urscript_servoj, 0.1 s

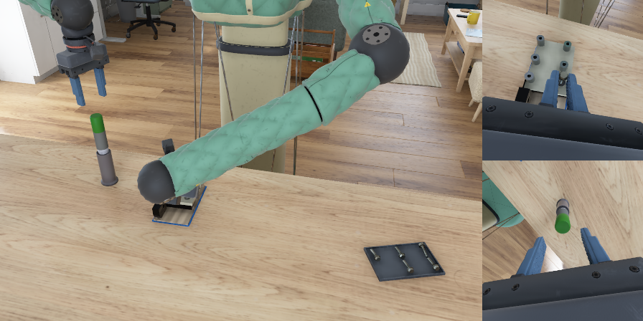R joints 84 63 -105 130 -106 76 0, 557 -268 265, 0 0 -100, 94 -34 0, 56. L joints 67 20 -102 78 118 -89 55, 625 -10 80, -77 -8 -63, -6 100 -5, 14. Torso joints 856. Base. Camera 1413 334 721, -81 -21 -55, -24 97 0
servoj([1.4592, 1.0970, -1.8268, 2.2774, -1.8529, 1.3350, -0.0003]) # right
rq_move(126) # right
servoj([1.1618, 0.3573, -1.7869, 1.3548, 2.0521, -1.5582, 0.9561]) # left
rq_move(223) # left
set_torso([0.856])
set_base([0.000, 0.000, 0.0000])

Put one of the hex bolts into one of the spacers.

servoj([1.1585, 0.3548, -1.7871, 1.3486, 2.0500, -1.5582, 0.9525]) # left
rq_move(235) # left
set_base([0.000, 0.000, -0.0001])
